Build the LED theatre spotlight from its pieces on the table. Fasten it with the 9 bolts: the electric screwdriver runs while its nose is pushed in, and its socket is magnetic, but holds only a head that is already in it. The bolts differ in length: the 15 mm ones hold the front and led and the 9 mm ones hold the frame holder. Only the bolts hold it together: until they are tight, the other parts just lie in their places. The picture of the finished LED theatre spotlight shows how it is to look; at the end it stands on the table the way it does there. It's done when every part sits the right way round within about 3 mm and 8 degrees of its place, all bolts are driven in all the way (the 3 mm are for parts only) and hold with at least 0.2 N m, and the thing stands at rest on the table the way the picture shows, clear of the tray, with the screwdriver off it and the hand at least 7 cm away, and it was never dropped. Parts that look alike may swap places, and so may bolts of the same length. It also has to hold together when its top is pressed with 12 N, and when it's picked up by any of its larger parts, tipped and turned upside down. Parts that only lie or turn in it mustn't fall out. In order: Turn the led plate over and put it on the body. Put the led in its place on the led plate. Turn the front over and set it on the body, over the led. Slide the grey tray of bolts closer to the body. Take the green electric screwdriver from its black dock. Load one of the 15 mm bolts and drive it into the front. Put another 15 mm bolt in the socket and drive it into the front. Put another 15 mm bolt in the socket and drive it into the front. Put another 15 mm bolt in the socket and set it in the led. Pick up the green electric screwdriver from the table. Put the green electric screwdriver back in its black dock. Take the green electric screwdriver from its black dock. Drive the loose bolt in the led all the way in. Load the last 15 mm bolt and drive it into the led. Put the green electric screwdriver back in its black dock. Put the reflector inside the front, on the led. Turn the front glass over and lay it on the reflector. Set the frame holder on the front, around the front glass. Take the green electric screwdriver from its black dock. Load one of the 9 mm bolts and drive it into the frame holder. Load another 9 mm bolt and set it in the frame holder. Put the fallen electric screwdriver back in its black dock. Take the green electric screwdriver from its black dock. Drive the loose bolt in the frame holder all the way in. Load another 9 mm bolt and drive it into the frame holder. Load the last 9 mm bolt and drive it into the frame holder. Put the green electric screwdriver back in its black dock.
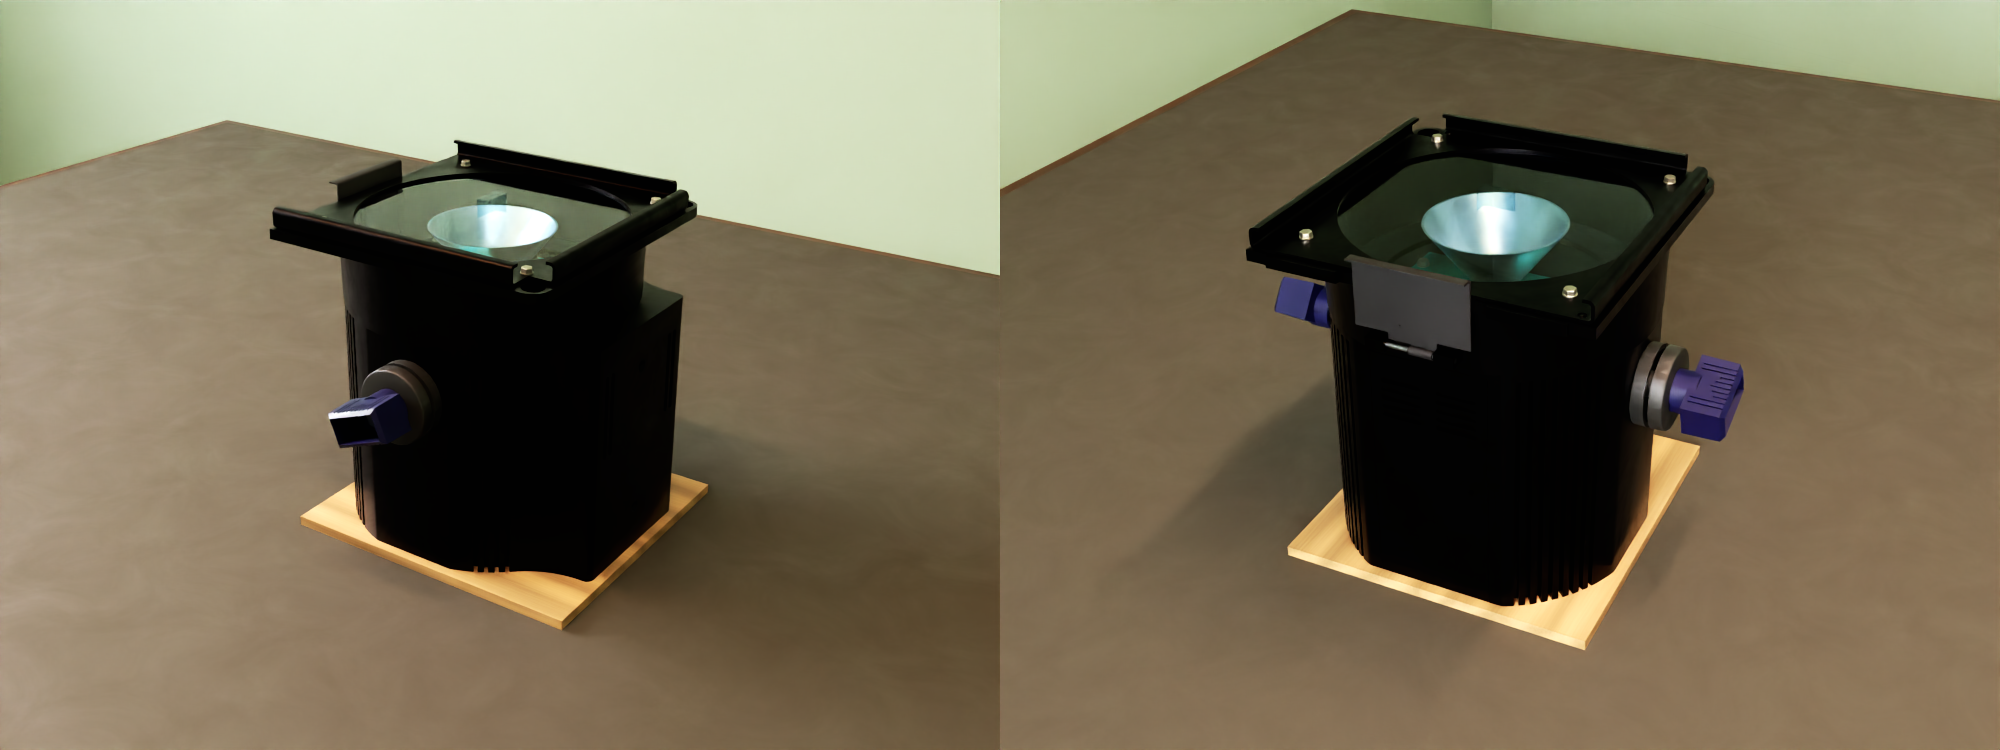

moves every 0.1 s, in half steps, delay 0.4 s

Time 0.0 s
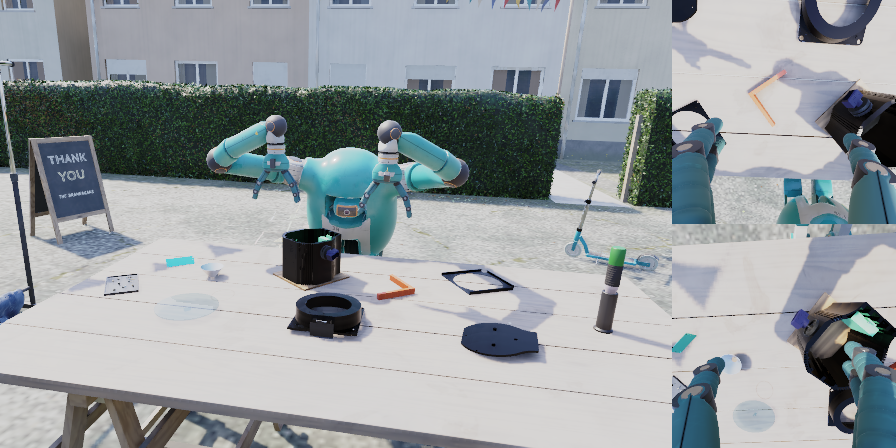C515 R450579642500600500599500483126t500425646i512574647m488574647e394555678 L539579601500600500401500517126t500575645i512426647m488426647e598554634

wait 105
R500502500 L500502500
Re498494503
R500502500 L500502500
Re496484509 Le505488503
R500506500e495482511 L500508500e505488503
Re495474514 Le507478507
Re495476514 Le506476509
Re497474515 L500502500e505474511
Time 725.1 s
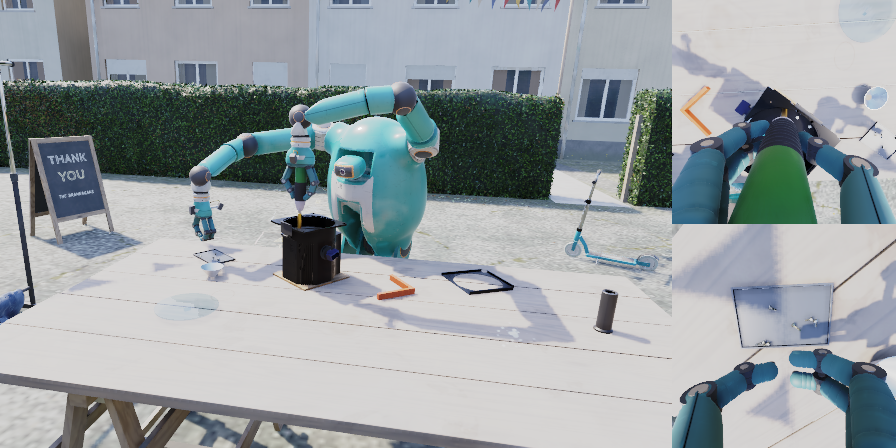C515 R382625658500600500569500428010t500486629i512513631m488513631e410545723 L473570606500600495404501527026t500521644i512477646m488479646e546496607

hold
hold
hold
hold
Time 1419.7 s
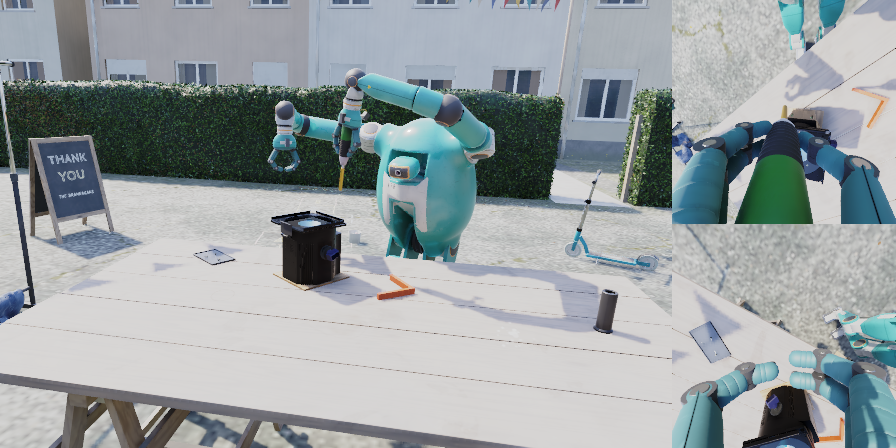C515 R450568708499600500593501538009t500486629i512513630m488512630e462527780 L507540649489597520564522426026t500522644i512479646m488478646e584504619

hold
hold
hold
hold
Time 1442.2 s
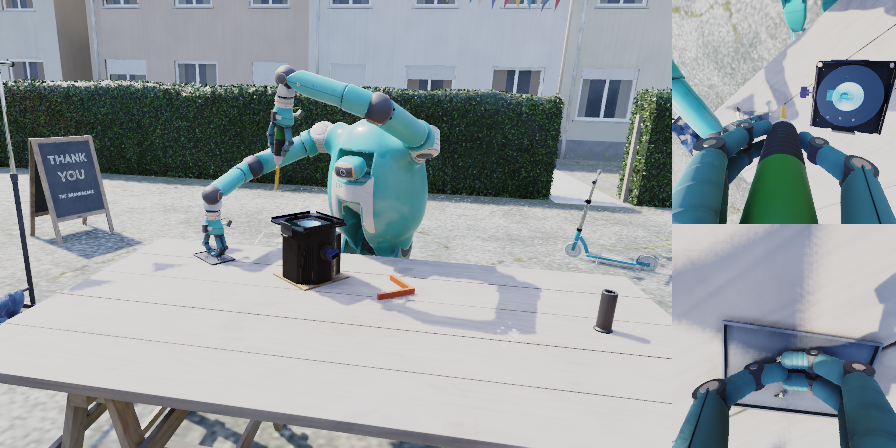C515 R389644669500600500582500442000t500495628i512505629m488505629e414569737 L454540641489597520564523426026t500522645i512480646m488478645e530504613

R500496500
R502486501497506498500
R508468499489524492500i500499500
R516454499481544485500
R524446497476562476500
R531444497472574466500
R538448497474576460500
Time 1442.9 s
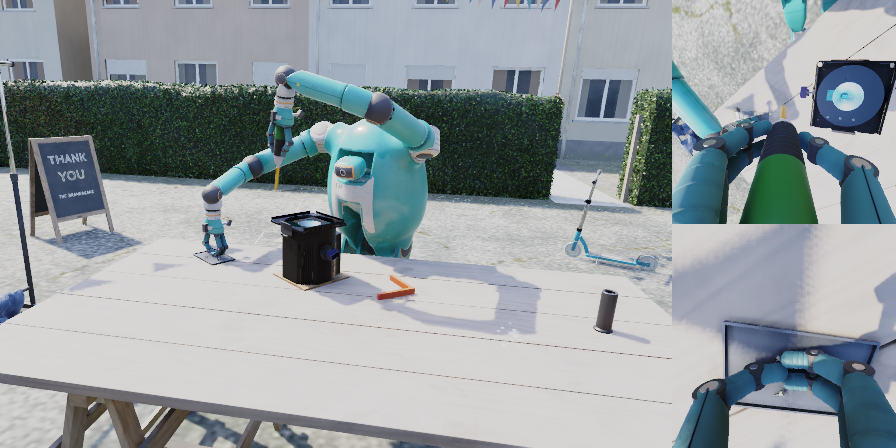C515 R389643669500600499581499441000t500495628i512506630m488505629e414569738 L453540641489597520564523426026t500522645i512480646m488478645e530504613

R543454498478574455500
R548458497479572449500
R554460496482570446500
R555462494486566439500e519516557
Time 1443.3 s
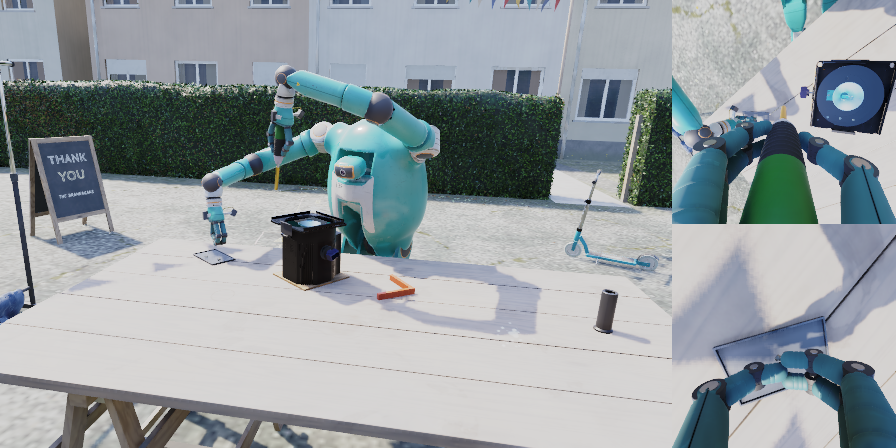C515 R394632668513597479546476415000t500495628i512505629m488505629e413568750 L454540641489597520564523426026t500522645i512480646m488478645e530504613

R555462494487562435500
R553460493490558430500
R553460493493554427500
R555462492495548423500
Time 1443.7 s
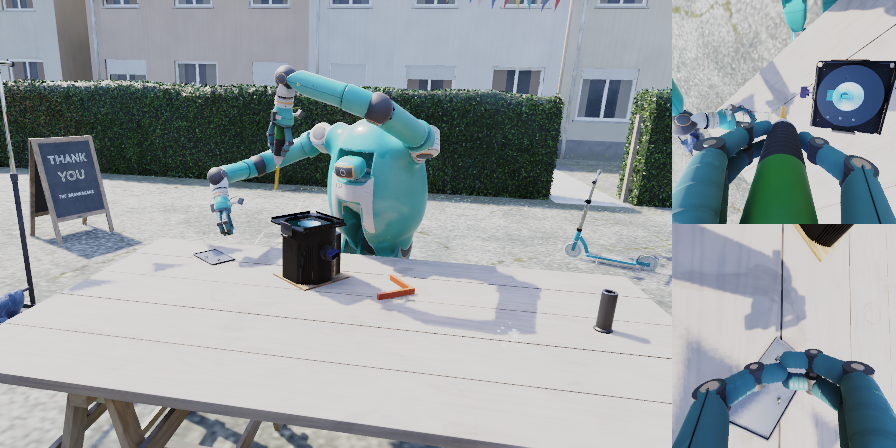C515 R405622666528584453483457411000t500495628i512505629m488505629e416572763 L453540641489597520564523426026t500522645i512480646m488478645e530504613

R558464494497542420500t500501500
R556464493498536418500
R558464494499532414500
R558464494500526412500i500499499
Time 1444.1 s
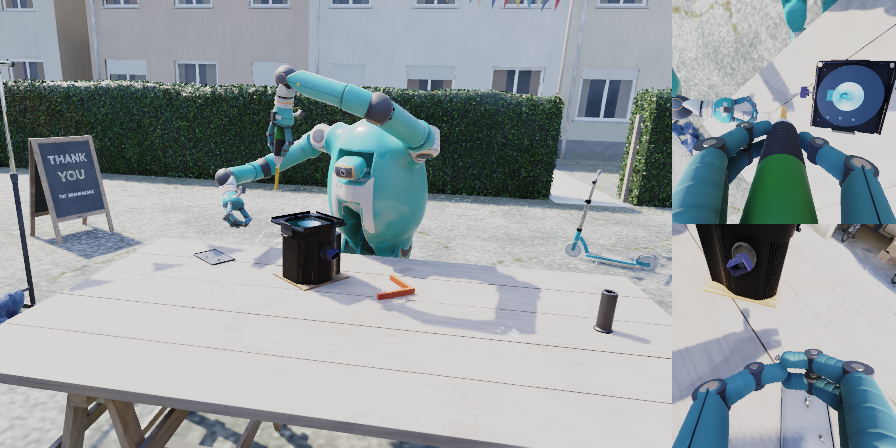C515 R417612664540562433429475434000t500495628i512505629m488505629e421576773 L453540641489597520564523426026t500522645i512480646m488478645e530504613

R556466493502518413500i500499500
R552466492502512416500
R546470493502508423500t500501500e532532503
R533478494502502445500
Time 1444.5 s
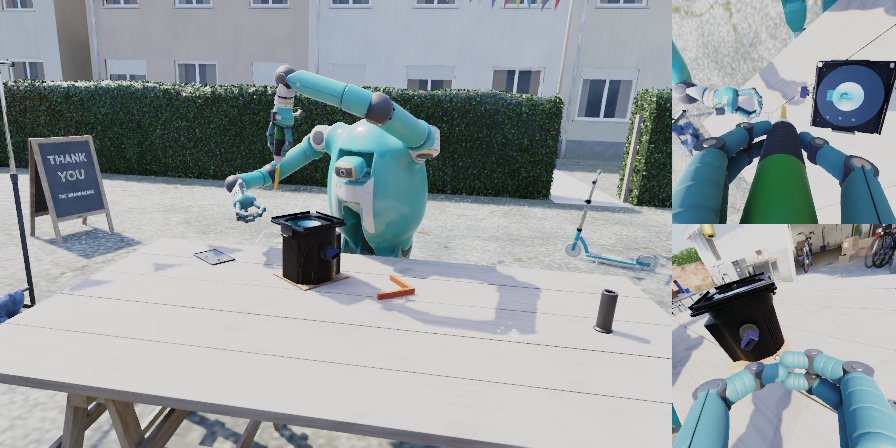C515 R430603662548533419413526458000t500495628i512505630m488505629e428584780 L453540641489597520564523426026t500522645i512480646m488478645e530504613

R521488498500500468500m500499500
R510494500500500486500
Rt500502499 Lm500516495
hold
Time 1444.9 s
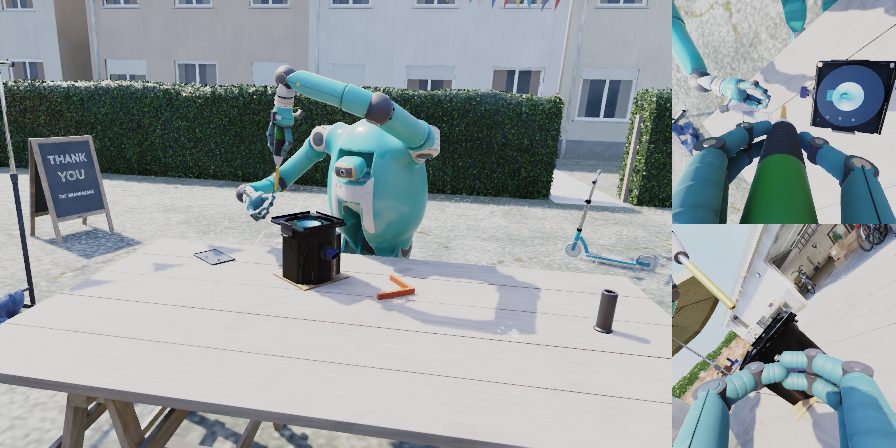C515 R441595661551503414441574468000t500495628i512505630m488505629e437592782 L453540641489597520564523426026t500522645i512480646m488478645e530504613

Rm500498499
Ri500498499
Rt500502499m500497499
Rt500503499
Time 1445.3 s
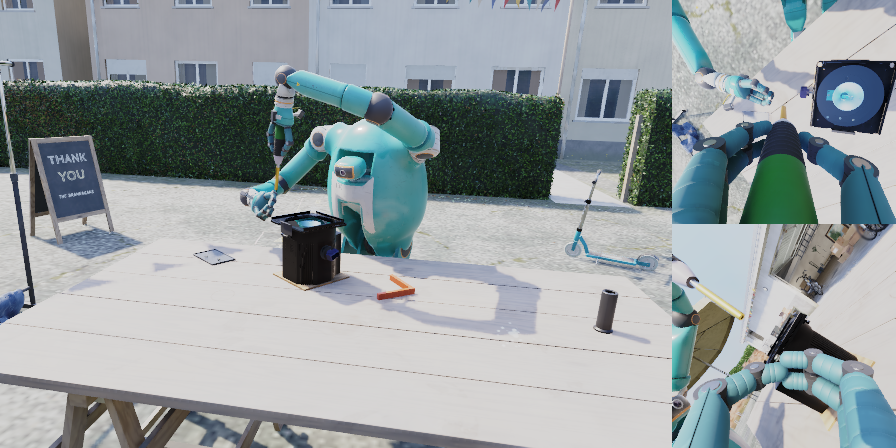C515 R444593660551496414453583469000t500495628i512505630m488505630e439594782 L454540641489597520564523426026t500522645i512480646m488478645e530504613

Rt500503498i500497498
hold
Rt500503498m500497498
hold
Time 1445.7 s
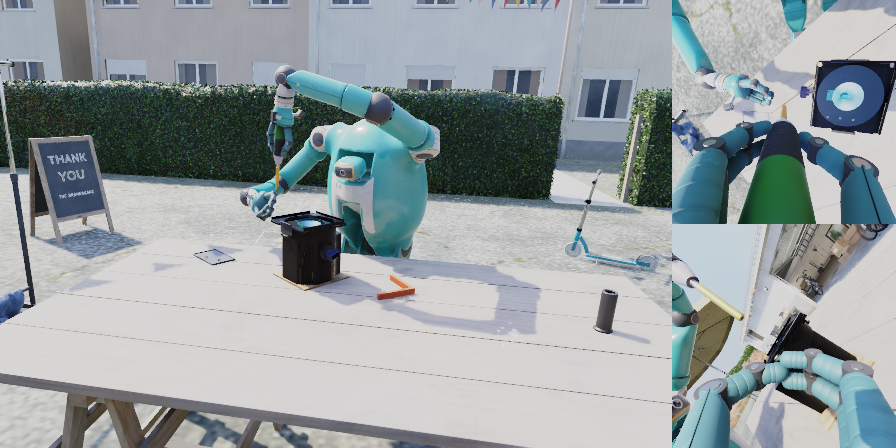C515 R444593660551496414453582469000t500495628i512505630m488505630e439594781 L453540641489597520564523426026t500522645i512479646m488478646e530504613

hold
hold
hold
hold
hold
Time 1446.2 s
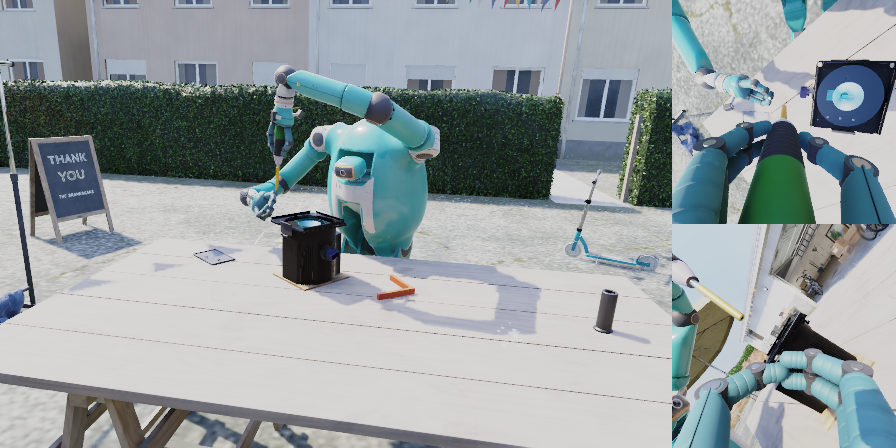C515 R444593660551496414453582469000t500496628i512505630m488504630e439594781 L453540641489597520564523426026t500522645i512479646m488478646e530504613

hold
hold
hold
hold
hold
hold
hold
hold
hold
hold
hold
Lm500517494
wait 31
R505502493 L500504503
R511504481501500498500 L500520507499500502500
R517506468502500497500 L500534507498500503500
R522506462502500497500 L498540506496500502500
R522502464502500497500 L499530504
R518498474
R510490485501500498500
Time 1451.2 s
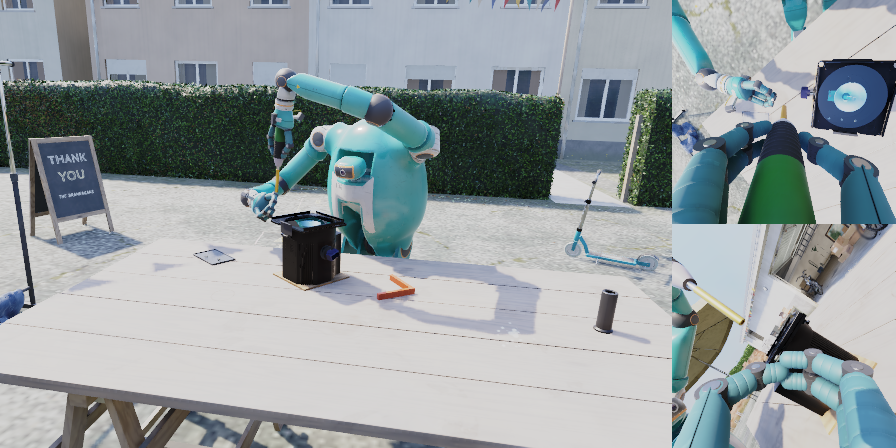C515 R445594659551496414453583469000t500496628i512505630m488504630e438595780 L453542642489597520563523426026t500522645i512479646m488478646e530505612

R506482492 L502496501
R503480495
R502484497
R501488498
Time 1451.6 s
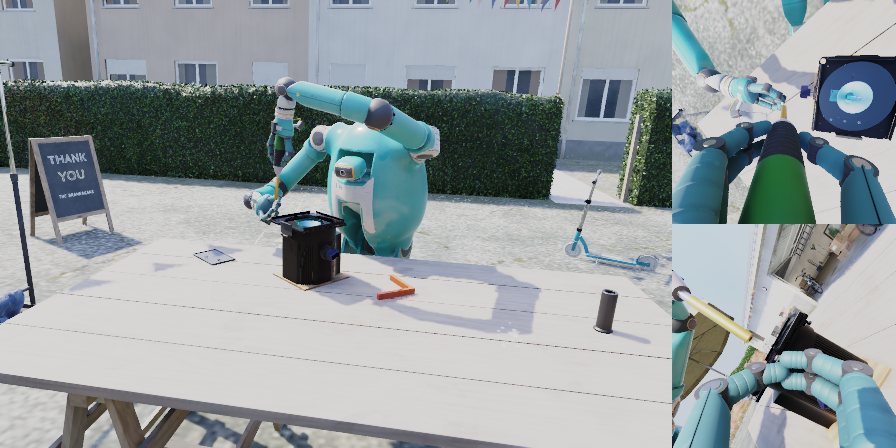C515 R449594651551496414455584470000t500496628i512505630m488504630e437597774 L453549642488598518563522426026t500522645i512479646m488478646e530508611

hold
hold
hold
hold
